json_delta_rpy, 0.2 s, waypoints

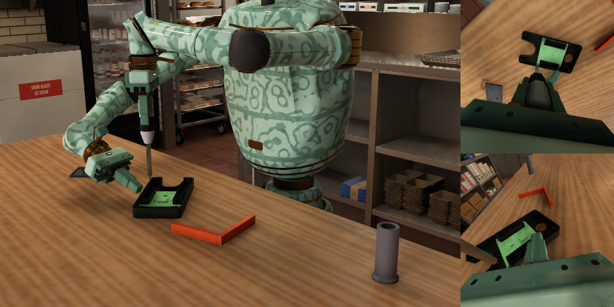R 567 24 812, -23 86 -45, 97 26 0, 0. L 498 -19 962, 0 0 -100, 71 71 0, 33. Base. Camera 1209 1150 1266, -61 -74 -28, -77 64 -2

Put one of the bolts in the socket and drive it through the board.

{"right": {"position": {"x": -0.3, "y": -0.1, "z": 0.4}, "rotation": {"roll": 0.0, "pitch": -0.1, "yaw": -0.2}}, "left": {"position": {"x": -0.9, "y": -0.1, "z": -9.8}, "grip": 0.21}}
